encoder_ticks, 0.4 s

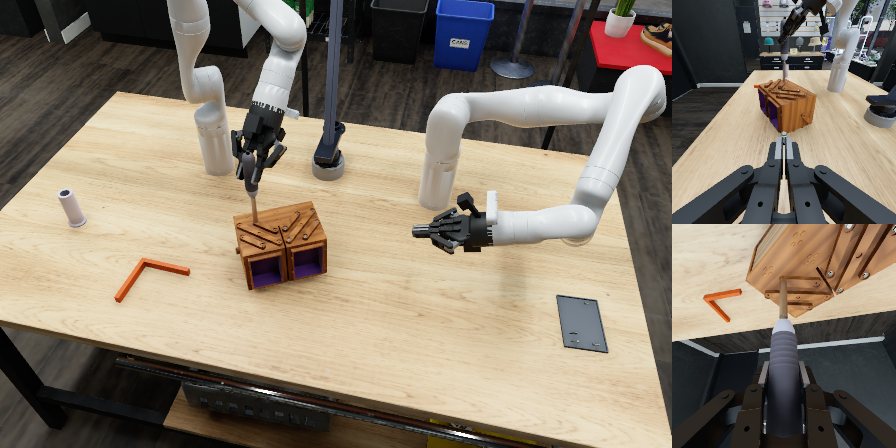R joints 34 11 -35 114 55 64 68, 395 -84 297, 65 -15 -75, 23 97 0, 29. L joints -75 67 -61 107 -13 64 119, 398 311 204, 0 -96 -28, -100 1 0, 2. Camera 1250 296 1046, -69 -15 -70, -22 98 1
2439,2174,1644,3350,2677,2774,2825,29,1193,2811,1356,3266,1896,2778,3407,2

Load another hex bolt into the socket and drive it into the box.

2438,2181,1646,3359,2682,2763,2813,0,1254,2909,1334,3356,1842,2625,3445,1
